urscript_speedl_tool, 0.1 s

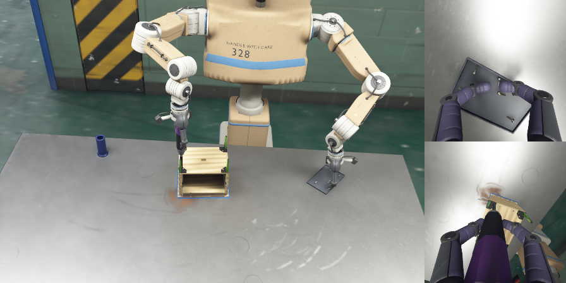R -82 1142 1284, 1 100 -1, -32 1 95, 26, tips 0 -25 146, 0 17 146. L 547 1413 1360, 14 99 -3, -19 -1 -98, 12, tips 0 15 130, 0 -14 131. Base. Camera 1416, 2 66 75, 100 -3 0

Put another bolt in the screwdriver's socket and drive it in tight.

speedl(in_tool([0.000, 0.000, 0.000, 0.00, 0.00, 0.00]), a=5) # right
rq_move(233) # right
set_thumb([0.000, 0.000, 0.000]) # right
set_index([0.000, 0.000, 0.000]) # right
speedl(in_tool([-0.009, 0.001, 0.015, 0.00, 0.00, 0.00]), a=5) # left
rq_move(230) # left
set_thumb([0.000, 0.000, 0.000]) # left
set_index([0.000, 0.000, 0.000]) # left
set_base([0.000, 0.000, 0.00])
